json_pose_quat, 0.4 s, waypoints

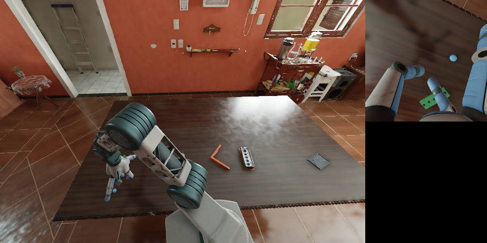R 396 395 80, 1 1 -100, 52 86 1, 17, tips 0 -18 158, 124 0 138, 0 18 157, -124 0 138. Base. Head -11 44. Camera 21 148 807, 70 -13 -70, -19 -98 0
{"arm": {"position": [0.396, 0.395, 0.080], "rotation": [0.002, 0.269, 0.963, 0.004], "gripper": 0.017, "thumb": [0.000, -0.018, 0.158], "index": [0.124, 0.000, 0.138], "middle": [0.000, 0.018, 0.157], "ring": [-0.124, 0.000, 0.138]}, "base": [0.000, 0.000, 0.000], "head": [-0.187, 0.771]}

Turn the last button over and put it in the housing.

{"arm": {"position": [0.365, 0.454, 0.061], "rotation": [0.002, 0.239, 0.971, 0.006], "thumb": [0.000, -0.019, 0.158], "middle": [0.000, 0.018, 0.158]}}
